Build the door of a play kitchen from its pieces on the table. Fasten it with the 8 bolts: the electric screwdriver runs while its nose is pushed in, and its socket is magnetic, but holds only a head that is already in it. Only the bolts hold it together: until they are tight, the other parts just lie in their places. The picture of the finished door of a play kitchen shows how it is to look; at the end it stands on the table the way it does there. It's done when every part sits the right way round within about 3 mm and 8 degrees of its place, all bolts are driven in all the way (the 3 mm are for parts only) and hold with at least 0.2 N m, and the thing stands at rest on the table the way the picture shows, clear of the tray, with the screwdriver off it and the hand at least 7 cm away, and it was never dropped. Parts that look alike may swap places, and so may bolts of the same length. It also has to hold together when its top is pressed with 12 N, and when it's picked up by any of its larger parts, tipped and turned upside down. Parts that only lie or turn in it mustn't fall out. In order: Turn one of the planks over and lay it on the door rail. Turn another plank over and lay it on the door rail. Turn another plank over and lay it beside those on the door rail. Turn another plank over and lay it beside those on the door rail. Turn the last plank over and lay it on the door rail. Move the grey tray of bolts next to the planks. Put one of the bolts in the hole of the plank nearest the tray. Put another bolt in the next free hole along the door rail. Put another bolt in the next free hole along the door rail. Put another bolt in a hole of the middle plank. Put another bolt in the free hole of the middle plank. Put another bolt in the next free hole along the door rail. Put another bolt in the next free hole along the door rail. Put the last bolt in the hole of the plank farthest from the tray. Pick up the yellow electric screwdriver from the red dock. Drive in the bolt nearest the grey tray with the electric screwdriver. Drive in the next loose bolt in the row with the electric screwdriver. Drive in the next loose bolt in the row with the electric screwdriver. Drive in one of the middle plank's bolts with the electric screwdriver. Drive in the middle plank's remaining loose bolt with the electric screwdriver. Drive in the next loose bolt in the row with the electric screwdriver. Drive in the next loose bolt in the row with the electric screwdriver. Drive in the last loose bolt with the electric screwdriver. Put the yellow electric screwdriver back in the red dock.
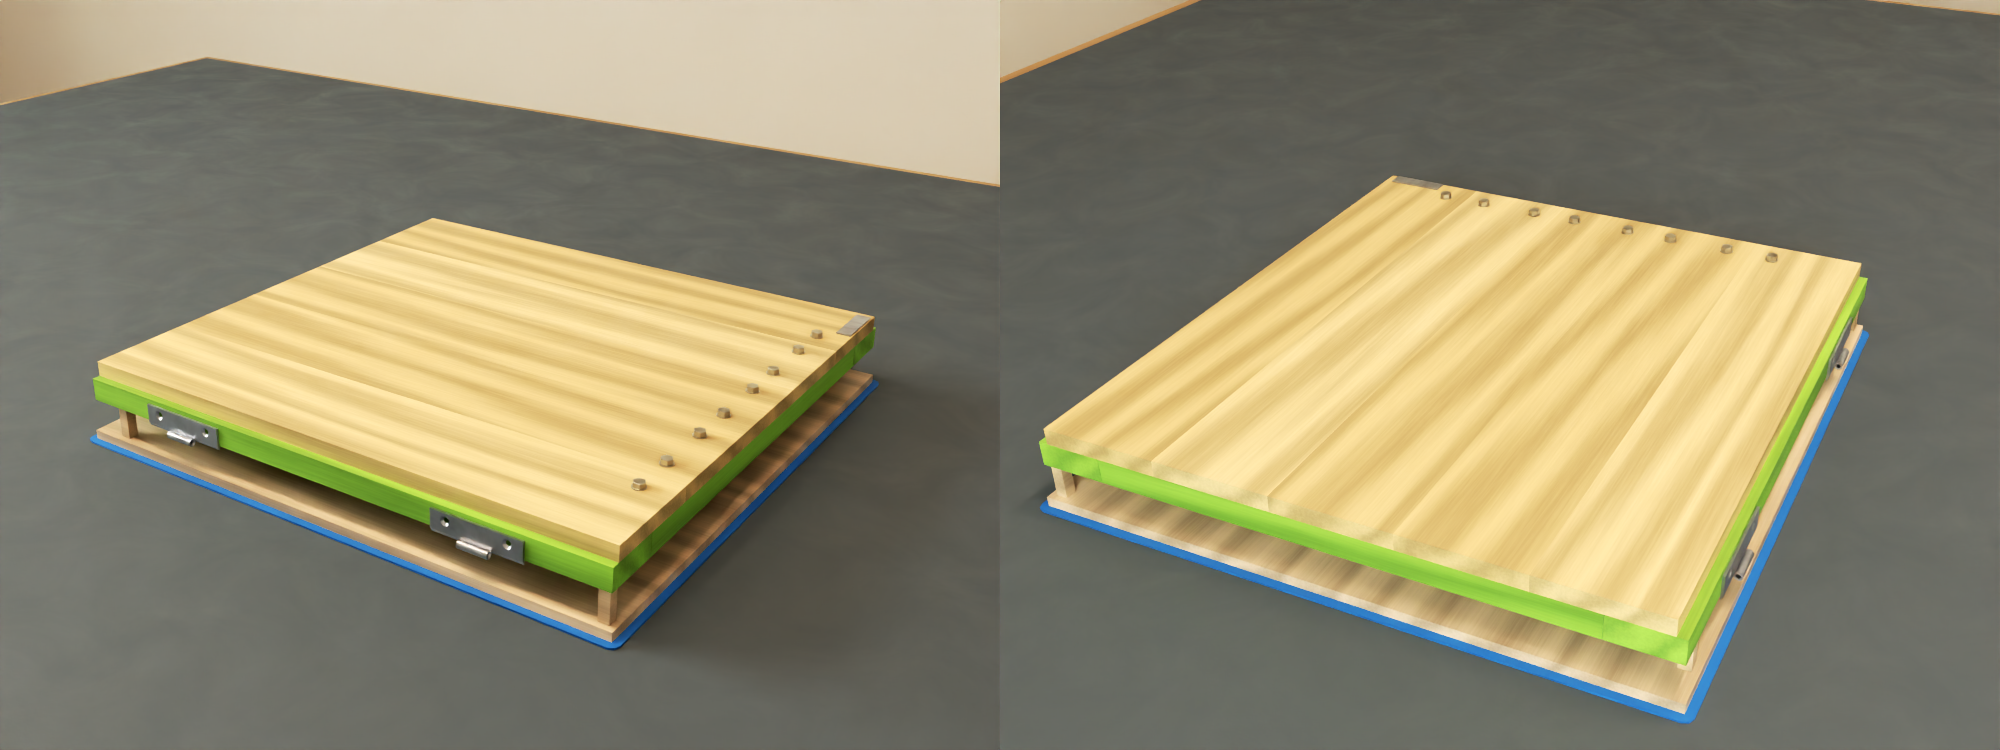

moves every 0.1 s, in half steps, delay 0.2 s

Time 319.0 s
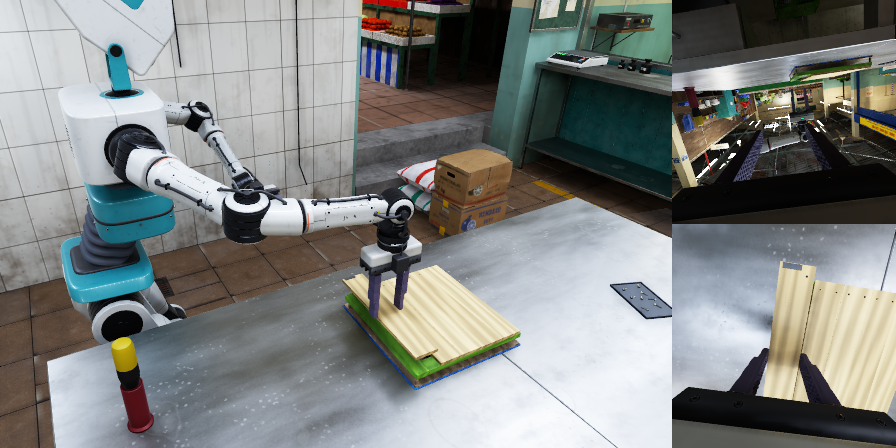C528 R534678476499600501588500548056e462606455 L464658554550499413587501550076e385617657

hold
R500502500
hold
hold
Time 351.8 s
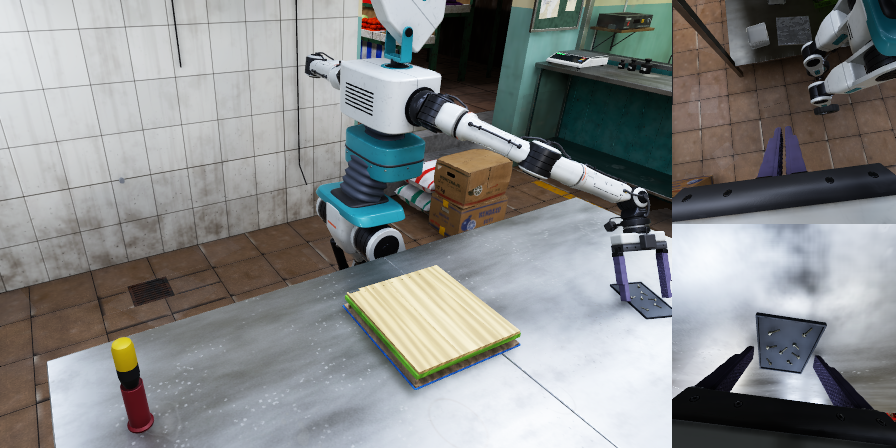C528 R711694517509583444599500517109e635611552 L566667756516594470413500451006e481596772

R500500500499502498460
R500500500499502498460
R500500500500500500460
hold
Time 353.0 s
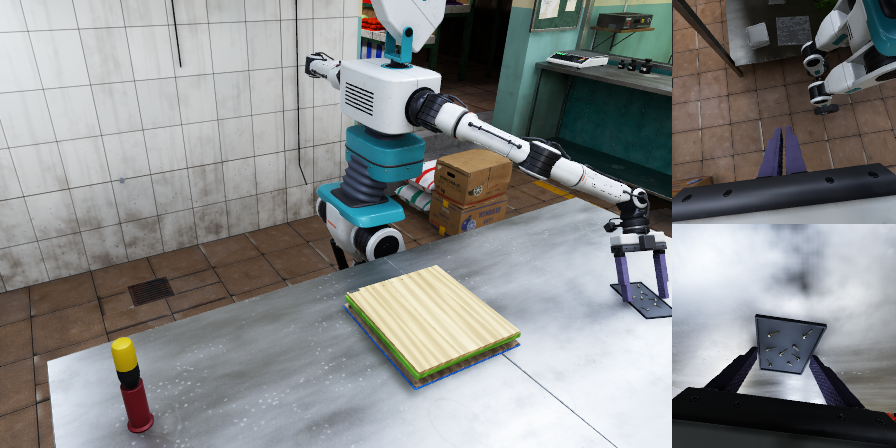C528 R711694517509582444599500516095e635611552 L566667756516594470413500451006e481596772

R498468507499498498500
R494460517499496498500
R487458527500496500500
R484462536500494500500
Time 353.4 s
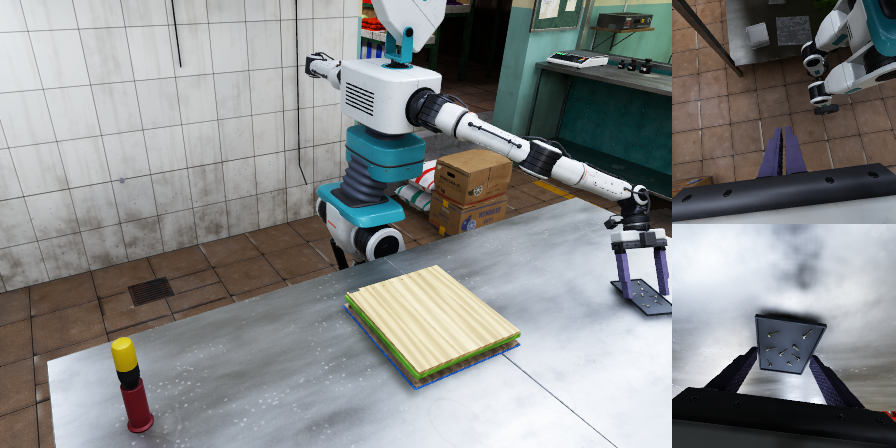C528 R711691518510583445598499517095e633608548 L566666756516594470413500451006e480596772

R483468543498490501500
R476472554500488500500
R469474564500486500500
R466478572500484500500
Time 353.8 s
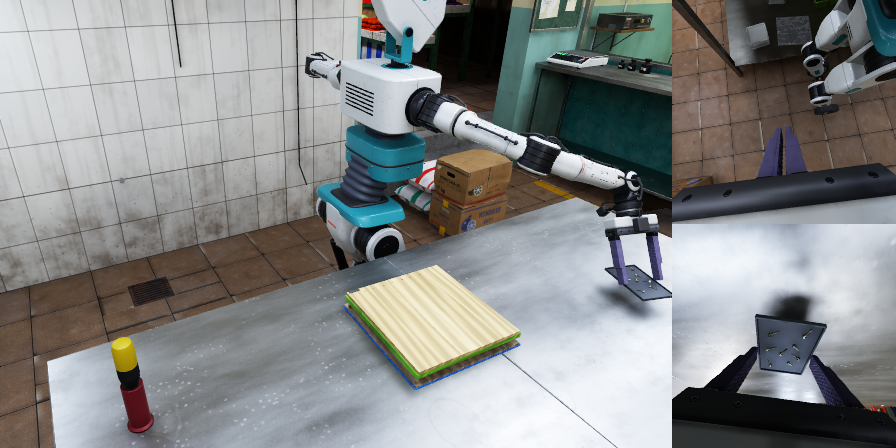C528 R708685525513582445597500522095e630605545 L566667756516594470413500451006e480596772

R467482575500484500500
R468484577500484500500
R464484579500484500500
R464482579500484500500
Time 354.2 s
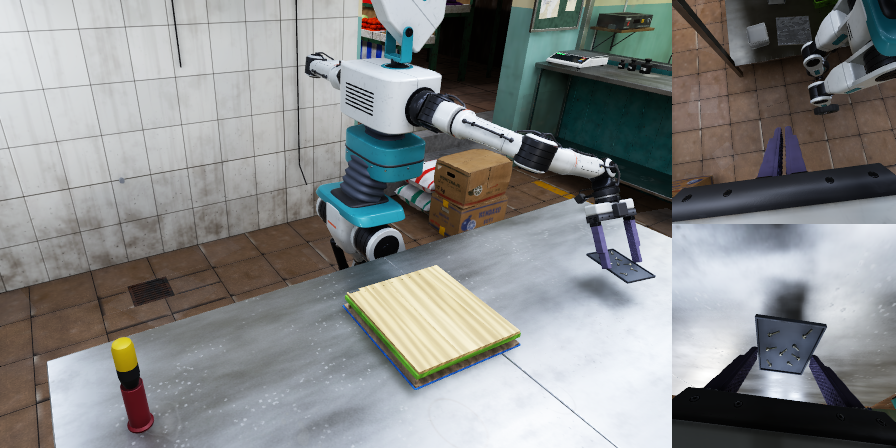C528 R700680542521582447594499535095e625602540 L566667756516594470413499451006e480596772

R467482575498484501500
R467484573499484503500
R467486575500484500500
R468486577500484500500
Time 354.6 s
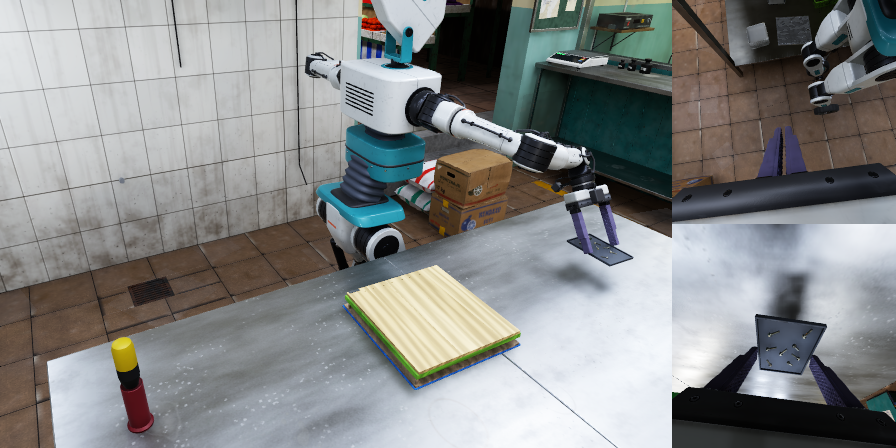C528 R693678559527582450588500547095e625602540 L566667756516594470413499451006e480596772

R467484580500484500500
R468482577500484500500
R468482573500484500500
R472486565500486500500
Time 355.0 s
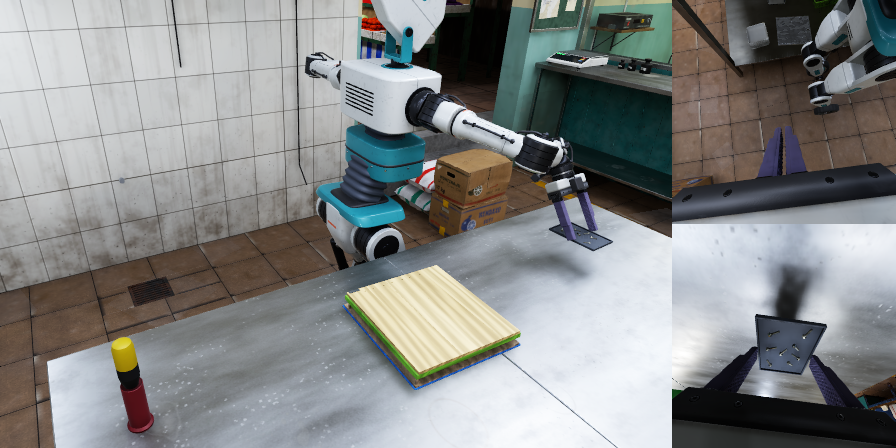C528 R686675575533582454582499557095e628604543 L566667756516594470413499451006e480596772

R475486557500488500500
R480488547500490500500
R483490539500492500500
R489492528500494500500
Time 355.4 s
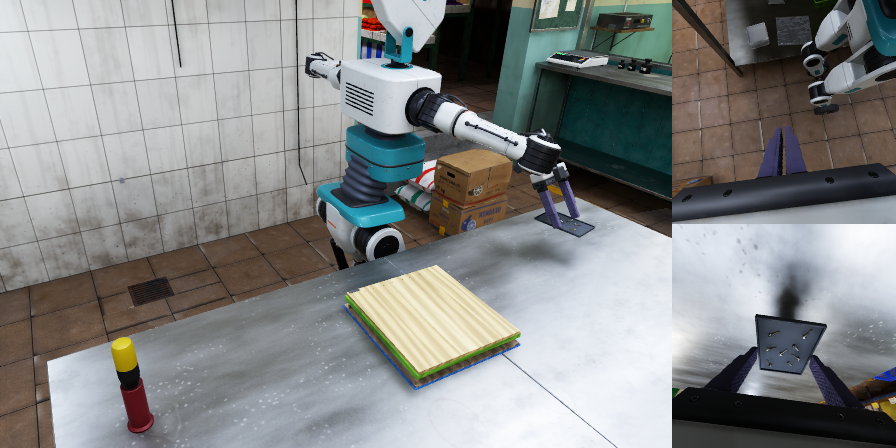C528 R680673589537583458576500565095e632606547 L566667756516594470413499451006e480596772

R492492518
R495494509
hold
hold
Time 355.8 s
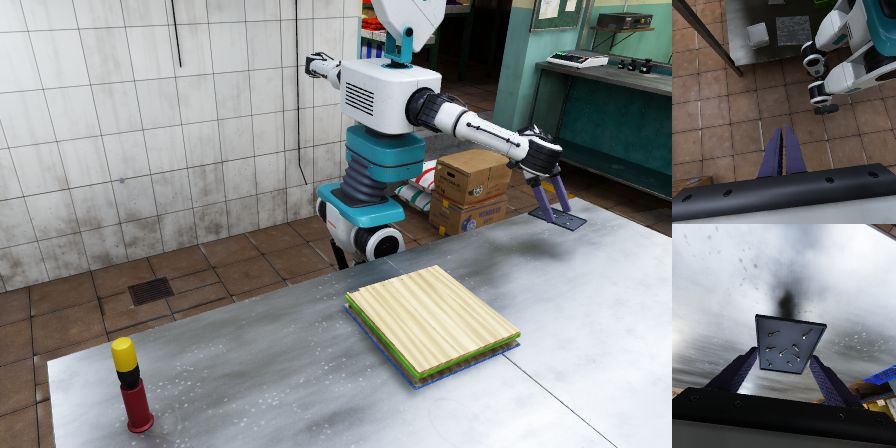C528 R678672594538583459573500568095e634607549 L566667756516594470413499451006e480596772

R498494501499498498500
Re502492499
hold
hold
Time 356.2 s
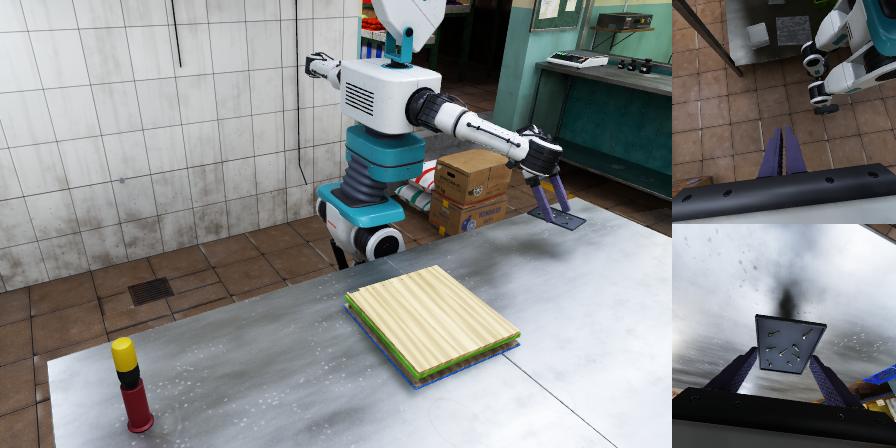C528 R678673594539583459573499569095e634607549 L566667756516594470413499451006e480596772

hold
hold
R499494498 L500500500 B500500497
R497494493500502500500 L506500498500502500500 B500500491
R493494483500504500500 L514500497502504499500 B500500484
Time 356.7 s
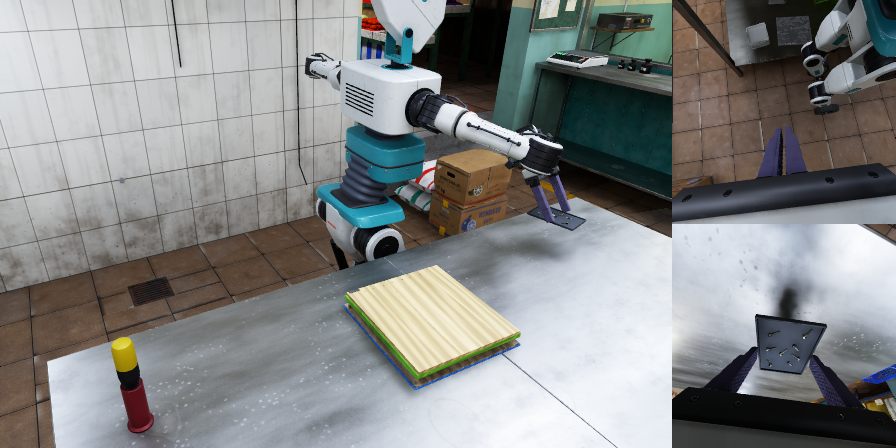C528 R678672594539583459573499569095e634607549 L566667756516594470413500451006e480596772

R489496477499506498500 L517500495500504500500 B500500478
R485496474497506499500 L519500493500504500500 B500500472
R485494474498506501500 L520500492500506500500 B500500466
R488494475500506500500 L520500492500506500500 B500500460
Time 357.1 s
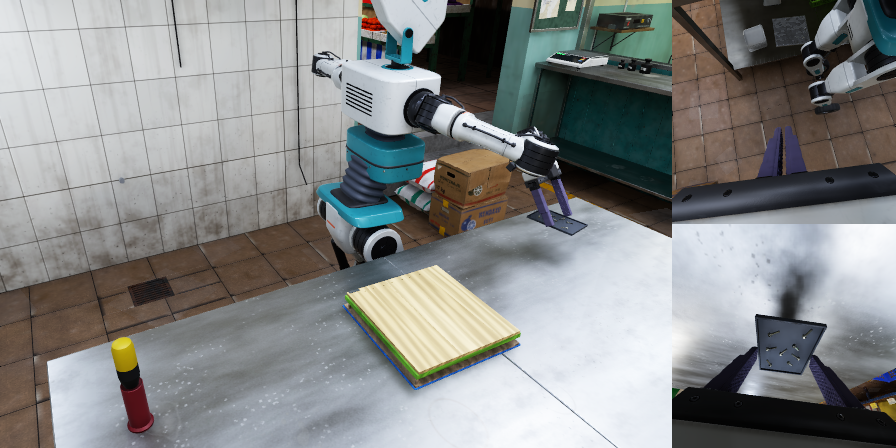C528 R673673582536582456578499562095e625605540 L575667753514594469409500458006e494594777

R486494475500506500500 L520500492500506500500 B500500454
R484496476500504500500 L518500491500506500500 B500500449
R483494479499504498500 L516500492 B500500444
R484494481497506499500 L515500490501504497500 B500500439
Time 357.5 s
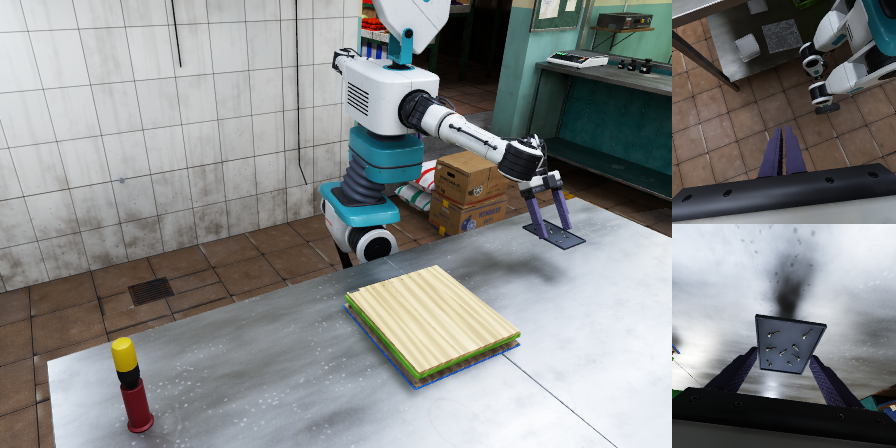C528 R660672559527583451588500548095e605603525 L593667744508594467403499475006e519591783

R483494483498506501500 L513500490499506498500 B500500435
R483496485 L512500491500504500500 B500500431
R485494489500504500500 L511500489500502500500 B500500428
R486494491 L509498490500504500500 B500500424
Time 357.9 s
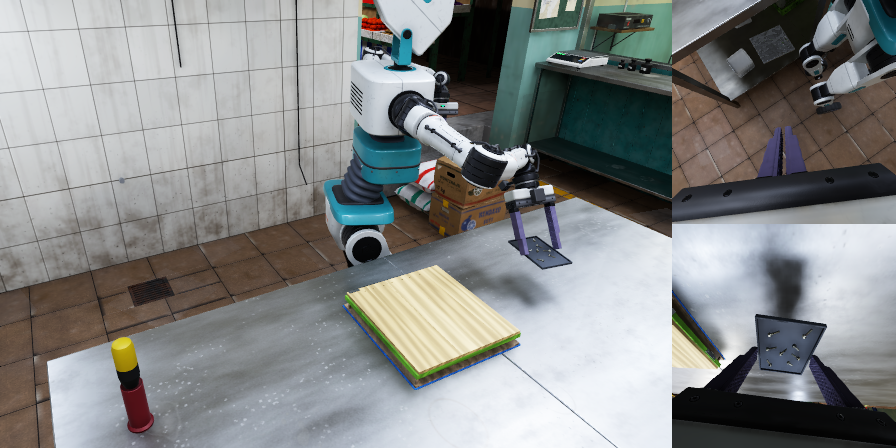C528 R638672533515582446596500527095e576602512 L614667729500594466400499497006e551589782

R488494492497504499500 L507500491 B500500422
R488496492 L505500491499502498500 B500500420
R490494495500502500500 L504500494499502498500 B500500418
R488494498 L504500494 B500500416
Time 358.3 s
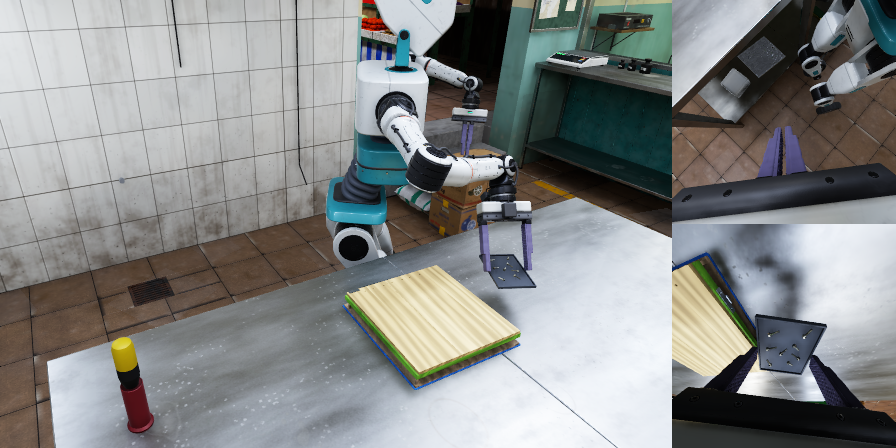C528 R606673510501582443600499501095e541601506 L633667705491594467403499523006e587588773

R491494499 L502500495 B500500416
R496494500498502501500 B500500416
B500500416
R501494502 B500500417
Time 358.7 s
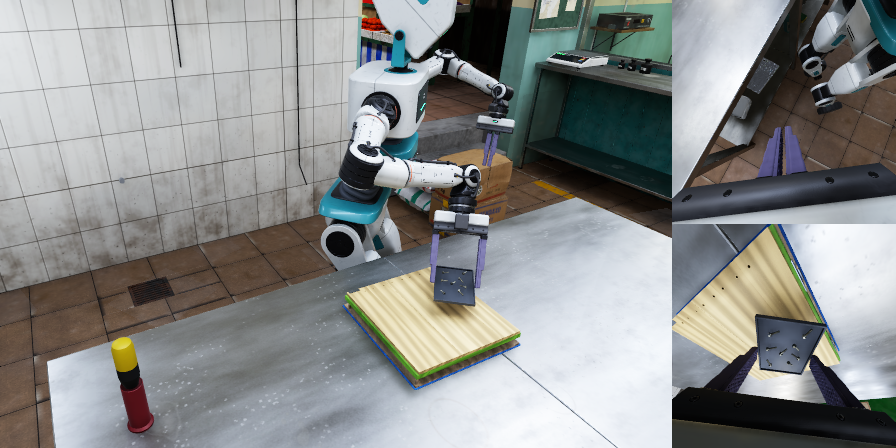C528 R567673496486583445597499475095e504600509 L645667677483594471412500548006e619588754

R501494504 B500500419
R505494502498498501500 L500500504 B500500420
R507494502 L500500506 B500500422
R509494501500498500500 L501500508 B500500425
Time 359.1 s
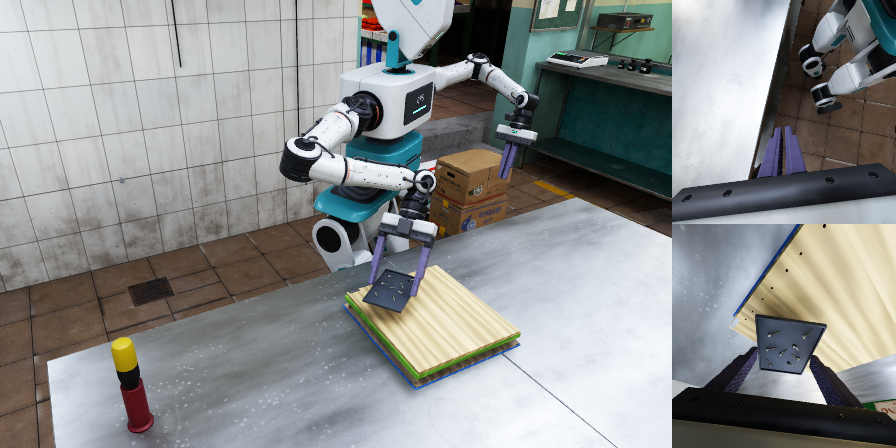C528 R529673493472582451587499451095e471600521 L650667648477594476427499568006e643588730

R513494501500498500500 L502500510500498500500 B500500429
R515494500 L501500513500496500500 B500500432
R516494498498498501500 L503500512 B500500436
R517494495498496501500 L503500514500496500500 B500500440
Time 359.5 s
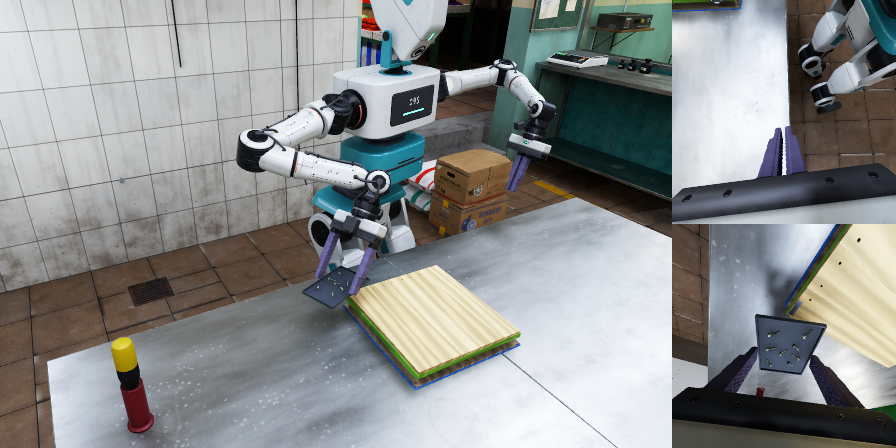C528 R501673496464583457576499435095e452600532 L648667626472594481442499581006e656588712

R519494495500496500500 L504498516 B500500445
R522494496500496500500 L505500517500496500500 B500500450
R523494493500496500500 L507500519498496501500 B500500456
R525494492498494501500 L507500519498496501500 B500500461
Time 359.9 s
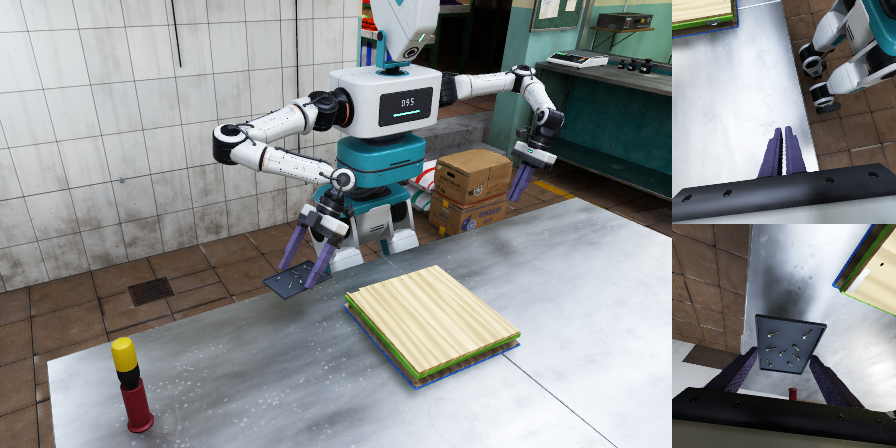C528 R477673503457582463565499424095e435602547 L644667608470594486455499589006e665590691

R526494490498494501500 L507500519499494498500 B500500467
R526494490 L508500520499494498500 B500500473
R527494487500496500500 L509500522500494500500 B500500480
R530494488500494500500 L509500522501494502500 B500500486
